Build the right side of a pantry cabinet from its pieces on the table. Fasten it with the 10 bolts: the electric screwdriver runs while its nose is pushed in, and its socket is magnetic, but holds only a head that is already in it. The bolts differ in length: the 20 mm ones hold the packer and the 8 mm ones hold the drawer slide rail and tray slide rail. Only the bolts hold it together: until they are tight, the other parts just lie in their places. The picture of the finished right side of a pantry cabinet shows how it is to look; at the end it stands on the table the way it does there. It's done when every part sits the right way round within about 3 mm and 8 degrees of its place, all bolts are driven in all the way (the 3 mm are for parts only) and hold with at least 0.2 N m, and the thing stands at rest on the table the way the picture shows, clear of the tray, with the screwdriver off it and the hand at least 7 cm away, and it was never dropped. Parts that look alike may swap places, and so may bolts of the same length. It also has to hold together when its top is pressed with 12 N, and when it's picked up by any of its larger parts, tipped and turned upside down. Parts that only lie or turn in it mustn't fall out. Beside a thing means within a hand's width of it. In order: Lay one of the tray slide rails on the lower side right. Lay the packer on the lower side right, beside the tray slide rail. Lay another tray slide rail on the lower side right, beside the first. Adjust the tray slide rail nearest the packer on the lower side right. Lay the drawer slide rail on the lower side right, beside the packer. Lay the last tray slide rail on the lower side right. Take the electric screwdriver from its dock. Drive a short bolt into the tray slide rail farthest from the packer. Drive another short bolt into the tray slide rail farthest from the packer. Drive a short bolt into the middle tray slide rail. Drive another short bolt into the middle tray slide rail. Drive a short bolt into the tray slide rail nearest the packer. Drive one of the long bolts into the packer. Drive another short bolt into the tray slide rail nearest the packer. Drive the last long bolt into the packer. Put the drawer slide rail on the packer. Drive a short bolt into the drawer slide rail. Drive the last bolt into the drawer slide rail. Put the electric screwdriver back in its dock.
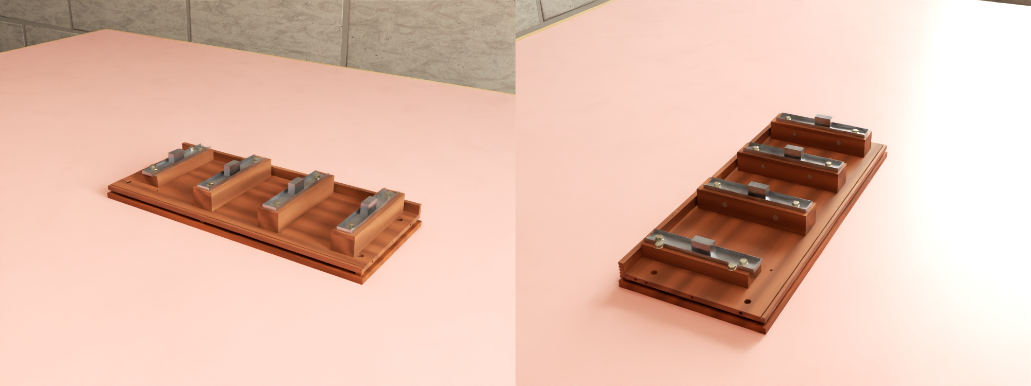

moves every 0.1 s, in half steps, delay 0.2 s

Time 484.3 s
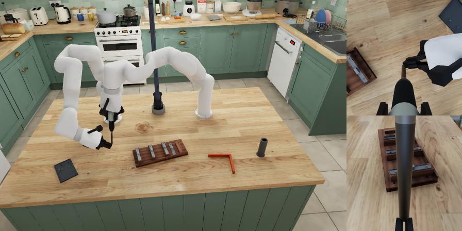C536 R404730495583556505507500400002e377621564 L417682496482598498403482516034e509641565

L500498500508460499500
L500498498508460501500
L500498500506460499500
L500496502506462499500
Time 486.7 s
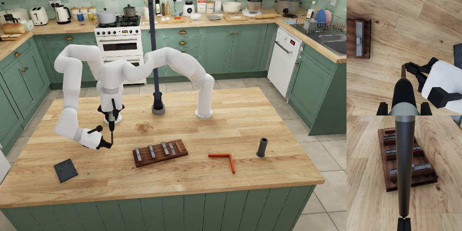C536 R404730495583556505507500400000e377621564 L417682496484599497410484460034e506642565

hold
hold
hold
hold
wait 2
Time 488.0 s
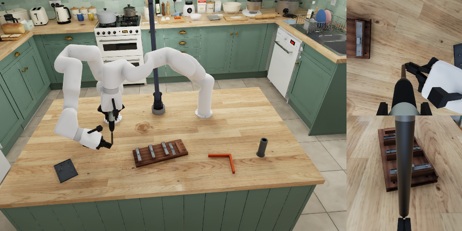C536 R404730495583556505507500400000e377621564 L417682496484599497410484460034e506642565

hold
hold
hold
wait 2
R500498500
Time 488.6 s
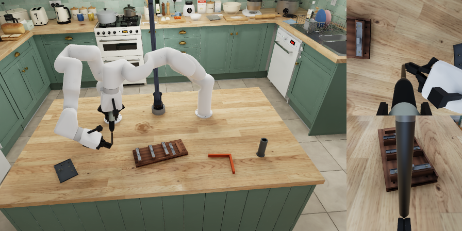C536 R404730495583556505507500400000e377621564 L417682495483599497410484460034e507642565

hold
R500500500
hold
hold
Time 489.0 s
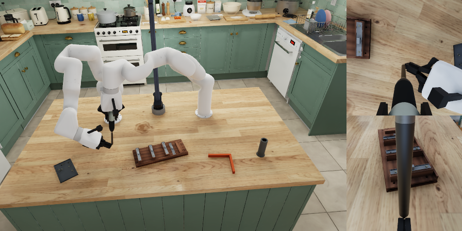C536 R404730495583556505507500400000e377621564 L417682496483599497410484460034e506642565

hold
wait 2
R500498500
hold
R500500500
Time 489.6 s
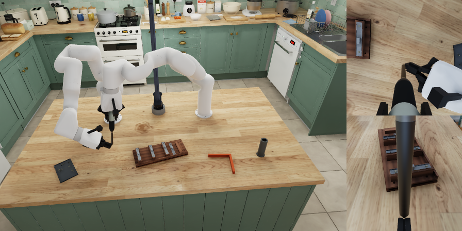C536 R404730495583556505507500400000e377621564 L417682496484599497410484460034e506642565

hold
hold
hold
hold
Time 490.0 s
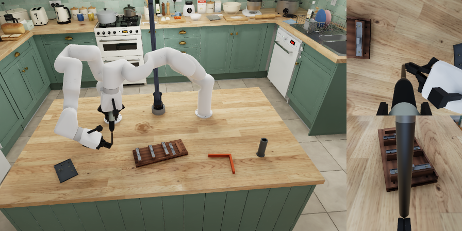C536 R404730495583556505507500400000e377621564 L417682496484599497410484460034e506642565

R500500500500500500514
R500500500500500500509
hold
hold
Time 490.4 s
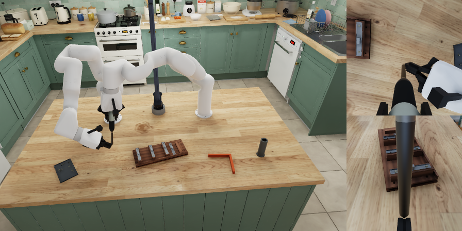C536 R404730495583556505507500400007e377621564 L417682496483599497410484460034e507642565

hold
hold
hold
hold
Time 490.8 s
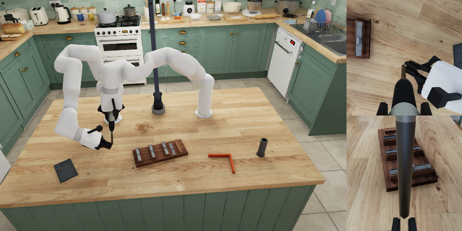C536 R404730495583556505507500400008e377621564 L417682496483599497410484460034e507642565

hold
hold
hold
hold
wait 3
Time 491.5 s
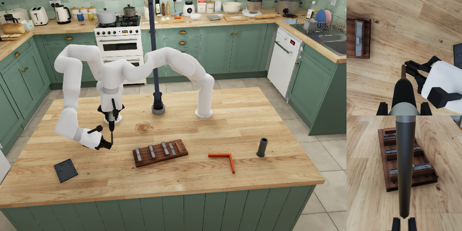C536 R404730495583556505507500400008e377621564 L417682496483599497410484460034e507642565

hold
hold
hold
hold
hold
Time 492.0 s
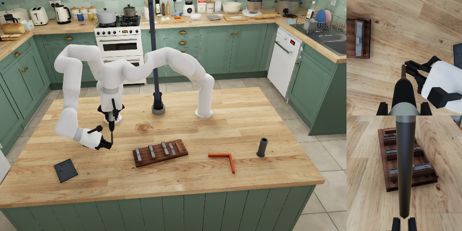C536 R404730495583556505507500400008e377621564 L417682495483599497410484460034e507642565

hold
hold
hold
hold
hold
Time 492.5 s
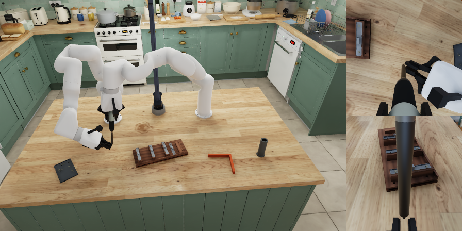C536 R404730495583556505507500400008e377621564 L417682495483599497410484460034e507642565

hold
hold
hold
hold
hold
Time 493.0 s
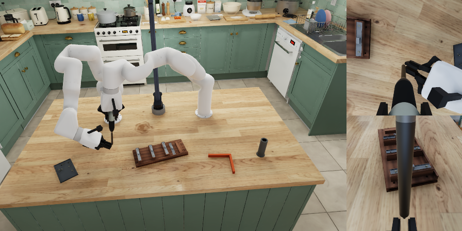C536 R404730495583556505507500400008e377621564 L417682496483599497410484460034e507642565

hold
hold
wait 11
R496500500 L502492500
R484498500 L502476500
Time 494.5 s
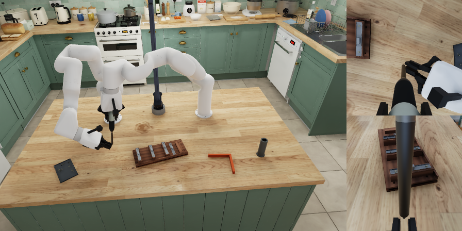C536 R404730495583556505507500400008e377621564 L417682496483599497410484460034e507642565

R468498496500500502500 L512462501
R453498490499500508500 L531462508500500498500
R441498485498498516500 L555474515501500494500
R418498478495498528500 L580494522501500490500
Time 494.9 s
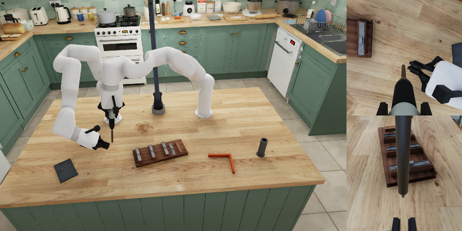C536 R399730495581558505507500400008e376621564 L420676496484599497410484460034e508641566

R403500474493498537500 L598512524500500488500
R395502471494496548500 L607522528500500488500
R389504470493494556500 L609530534501500488500
R393502470493494560500 L605536533501500488500
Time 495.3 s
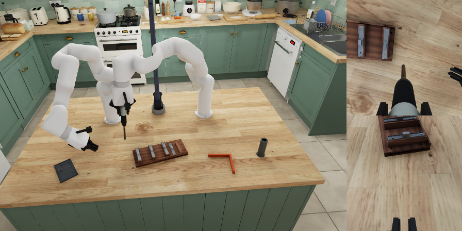C536 R380730490565576504508498400008e376620566 L438678501491600497409491460034e521626576

R393504472493494560500 L597546528501500488500
R397508473495494560500 L580554524501500490500
R400520475495494558500 L556556517
R418534478496494550500 L527550509
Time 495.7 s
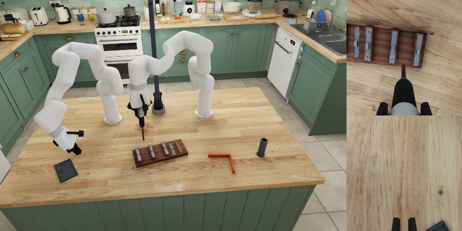C536 R357731484529596501514497401008e377619567 L458688507499600498408498460034e533619585

R432550481497494540500 L510536503500500498500
R458564485499496528500
R479568493498498516500 L498502500
R494558499499498508500
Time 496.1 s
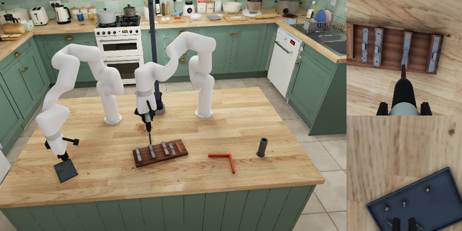C536 R343740480502600500517500402008e377622561 L461696508500600498408499460034e535618586

R498538502
R502518500
hold
hold
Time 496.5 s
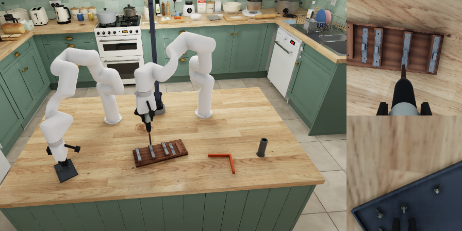C536 R342748480499600500518500402008e376624556 L461696508500600498408499460034e535618586

hold
hold
hold
hold
hold
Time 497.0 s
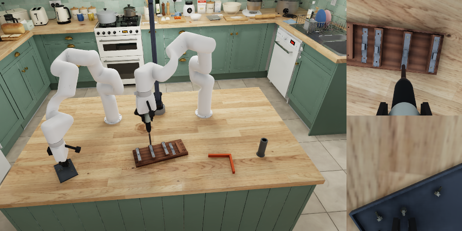C536 R342749480499600500518500402008e376624556 L461696508500600498408499460034e535618586

hold
hold
hold
hold
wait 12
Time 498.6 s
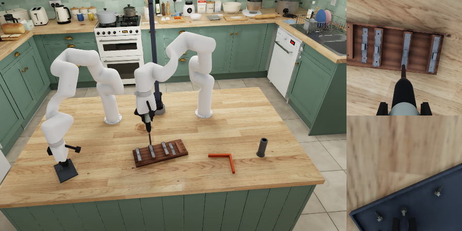C536 R342749480499600500518500402008e376624556 L461696508500600498408499460034e535618586

hold
hold
hold
hold
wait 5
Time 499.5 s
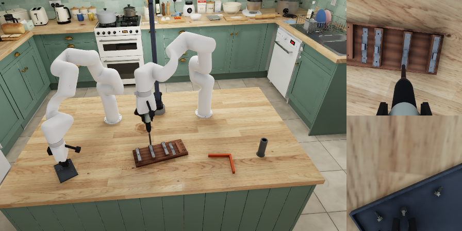C536 R342749480499600500518500402008e376624556 L461696508500600498408499460034e535618586

hold
hold
hold
hold
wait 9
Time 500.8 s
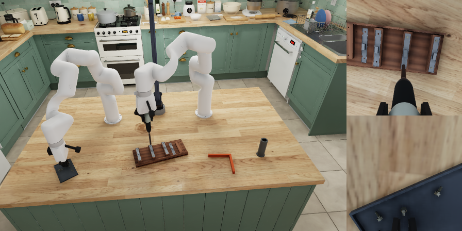C536 R342749480499600500518500402008e376624556 L461696508500600498408499460034e535618586

hold
hold
hold
hold
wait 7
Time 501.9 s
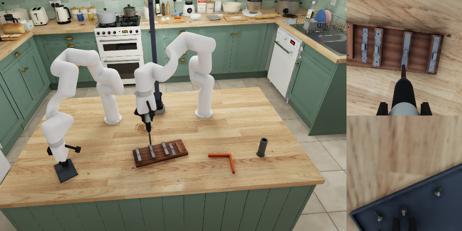C536 R342749480499600500518500402008e376624556 L461696508500600498408499460034e535618586

hold
hold
hold
hold
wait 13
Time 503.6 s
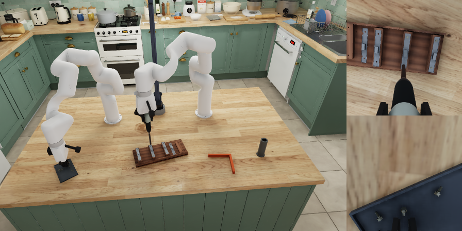C536 R342749480499600500518500402008e376624556 L461696508500600498408499460034e535618586

hold
hold
hold
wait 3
L500500502
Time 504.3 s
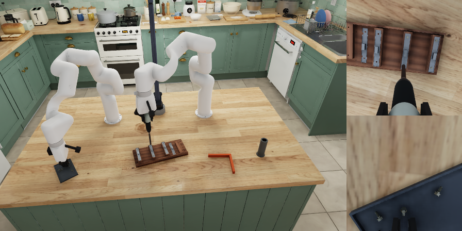C536 R342749480499600500518500402008e376624556 L461696508500600498408499460034e535618586

L498504502
L496508503
L496510503
L496510501
L498510500
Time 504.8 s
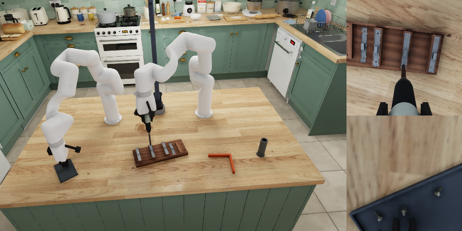C536 R342749480499600500518500402008e376624556 L461697508500600498408499460034e534619586

L500510500
L500506500
L500504500
hold
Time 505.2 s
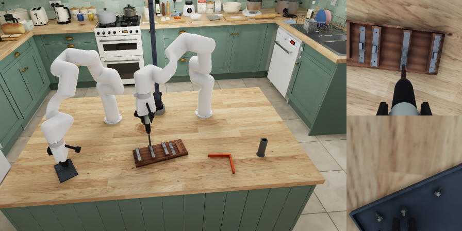C536 R342749480499600500518500402008e376624556 L460699509500600498408499460034e534619586

L500502500
L498500500
L498502500
hold
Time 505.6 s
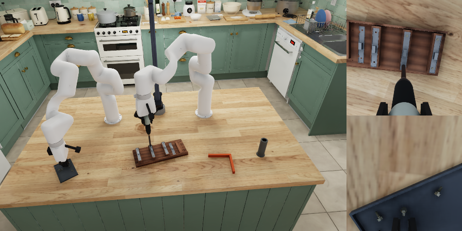C536 R342749480499600500518500402008e376624556 L460700509500600498408499460034e534619586

hold
hold
L500498500
hold
hold
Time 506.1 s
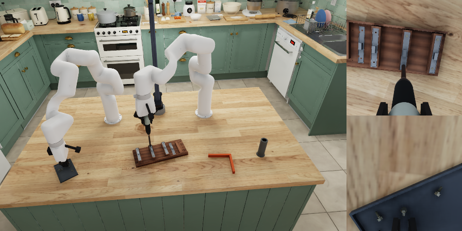C536 R342749480499600500518500402008e376624556 L460700509500600498408500460034e534619585

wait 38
R498506500 L502500500500500502500
R494512499 L502500498
R496516501 L504502497
R498512500
R502510500 L502500498
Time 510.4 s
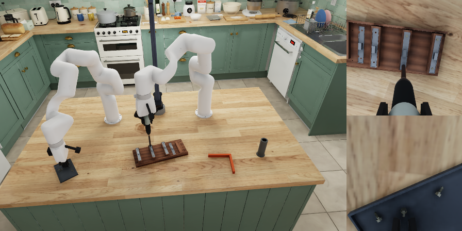C536 R342750480499600500518500402008e375625555 L460700508500600498408499460034e534619586

R500508502
R500504500
L500500500
hold
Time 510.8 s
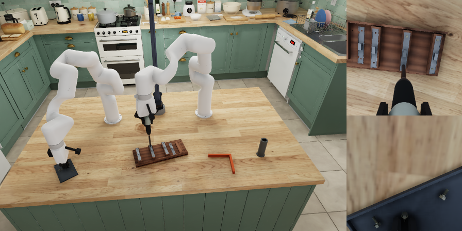C536 R342752480499600500518500402008e375626554 L461700508500600498408499460034e534619586

hold
L498500500
hold
hold
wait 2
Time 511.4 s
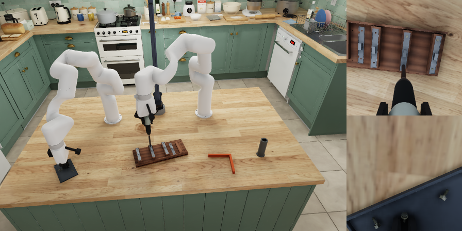C536 R342752480499600500518500402008e375626554 L461700508500600498408499460034e534619585

hold
hold
hold
hold
hold
hold
L500500500
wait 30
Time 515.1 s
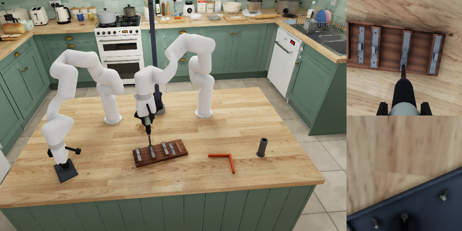C536 R342752480499600500518500402008e375626554 L461700508500600498408499460034e534619585

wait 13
R500502500500500500495
L500500502
hold
hold
hold
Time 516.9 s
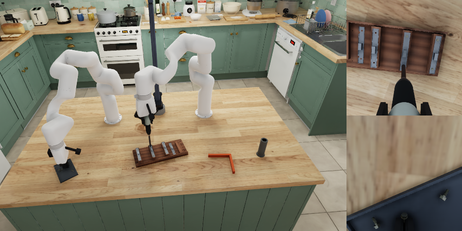C536 R342752480499600500518500402002e375626554 L461700508500600498408499460034e534619586

hold
hold
L500500502
hold
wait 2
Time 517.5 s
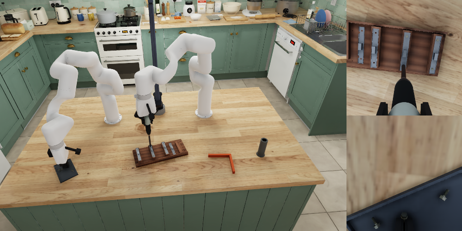C536 R342752480499600500518500402002e375626554 L461700509500600497408499460034e534619586

L500500500
L500500498
hold
hold
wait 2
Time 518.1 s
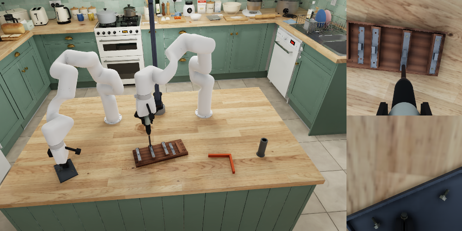C536 R342752480499600500518500402002e375626554 L461700508500600498408499460034e534619586

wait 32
L498504500
L498506500
L500508500
L500510500
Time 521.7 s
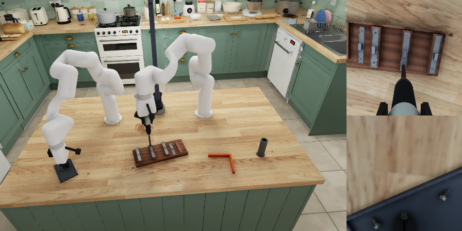C536 R342752480499600500518500402002e375626554 L461700508500600498408499460034e534619586

hold
hold
hold
hold
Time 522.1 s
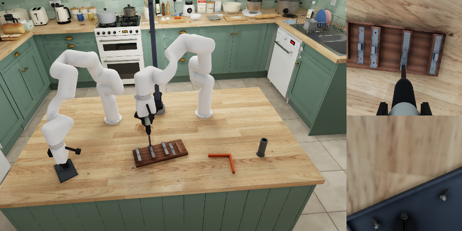C536 R342752480499600500518500402002e375626554 L460701508500600498408499460034e534619585

hold
L500508502
hold
L500510502
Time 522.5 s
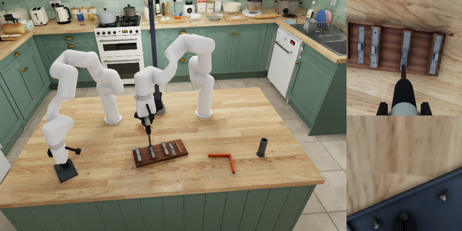C536 R342752480499600500518500402002e375626554 L460701508500600498408499460034e534619585

hold
hold
hold
L500510500
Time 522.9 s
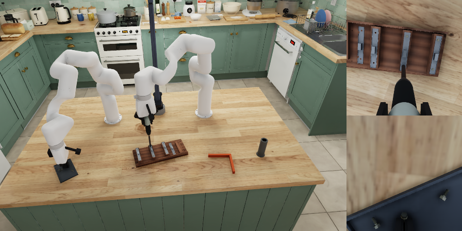C536 R342752480499600500518500402002e375626554 L460701508500600498408499460034e534619585

hold
hold
L502510500
hold
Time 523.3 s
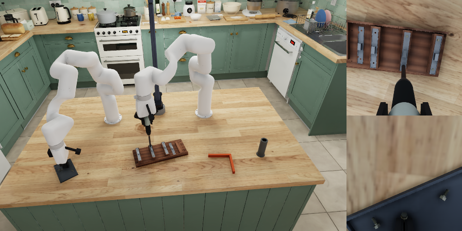C536 R342752480499600500518500402002e375626554 L460701508500600498408500460034e533619585

hold
hold
L500510502
hold
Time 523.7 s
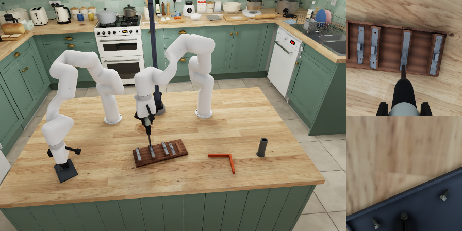C536 R342752480499600500518500402002e375626554 L460701508500600498408499460034e534619585

hold
L500510500
hold
hold
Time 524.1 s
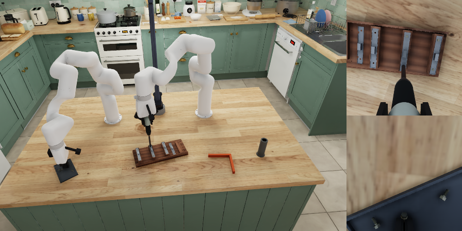C536 R342752480499600500518500402002e375626554 L460701508500600498408499460034e534619585

hold
hold
L500510502
hold
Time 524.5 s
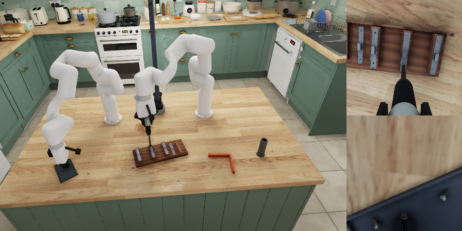C536 R342752480499600500518500402002e375626554 L460702508500600498408500460034e533619585

hold
hold
L500510500
hold
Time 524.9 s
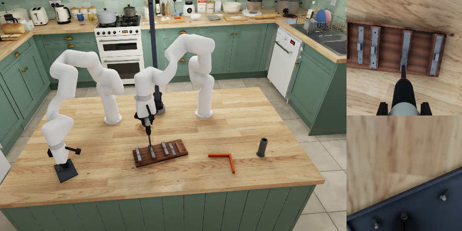C536 R342752480499600500518500402002e375626554 L460702508500600498409499459034e533619585

hold
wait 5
R500496500
R500482500
R502462498
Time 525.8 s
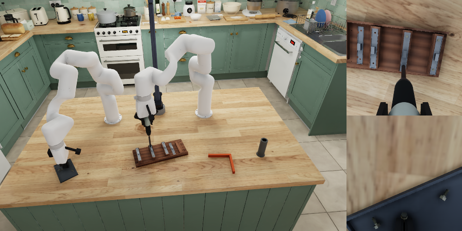C536 R342752480499600500518500402002e375626554 L460702508500600498408500460034e533619585

R506442499500500496500
R518432502501502488500
R533430508502504480500
R555436515504504470500
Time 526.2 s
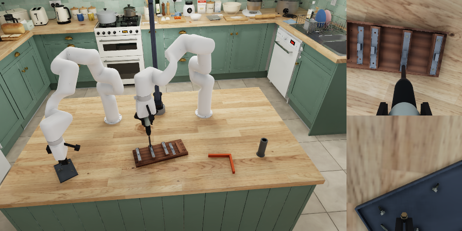C536 R343742480502600500518499402002e376622561 L460702508500600498408500460034e533619585

R574452523505504460500
R589466529504506452500
R603480531506506448500
R605490529507506446500
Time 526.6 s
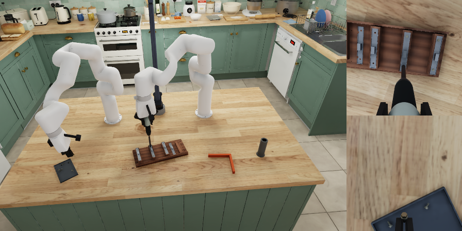C536 R355732483522598501515498401002e377620567 L460702508500600498408500460034e533619585

R611496532507506446500
R605498533506508448500
R609498534508506451500
R599502532507504457500
